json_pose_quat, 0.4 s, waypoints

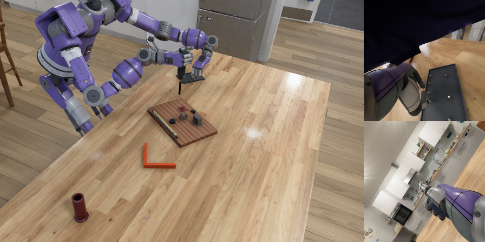R 593 59 1075, 53 84 8, 84 -54 3, 0, tips 67 95 80, 22 42 81, 5 40 79, -11 37 76. L 528 336 780, -1 -6 -100, 15 99 -7, 2, tips 17 -35 106, 18 -59 108, 6 -43 74, -10 -40 66. Base. Camera 1054 -1205 1717, -28 74 -62, 91 41 8
{"right": {"position": [0.593, 0.059, 1.075], "rotation": [0.345, -0.590, -0.337, -0.648], "gripper": 0.000, "thumb": [0.067, 0.095, 0.080], "index": [0.022, 0.042, 0.081], "middle": [0.005, 0.040, 0.079], "ring": [-0.011, 0.037, 0.076]}, "left": {"position": [0.528, 0.336, 0.780], "rotation": [0.005, -0.076, -0.997, 0.033], "gripper": 0.002, "thumb": [0.017, -0.035, 0.106], "index": [0.018, -0.059, 0.108], "middle": [0.006, -0.043, 0.074], "ring": [-0.010, -0.040, 0.066]}, "base": [0.000, 0.000, 0.000]}

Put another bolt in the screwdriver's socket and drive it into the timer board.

{"right": {"position": [0.594, 0.058, 1.075], "rotation": [0.342, -0.593, -0.336, -0.647], "thumb": [0.064, 0.095, 0.080], "index": [0.022, 0.043, 0.075], "middle": [0.005, 0.041, 0.074], "ring": [-0.011, 0.037, 0.072]}, "left": {"position": [0.523, 0.338, 0.758], "rotation": [0.003, -0.033, -0.999, 0.033], "gripper": 0.001, "index": [0.018, -0.060, 0.108]}}
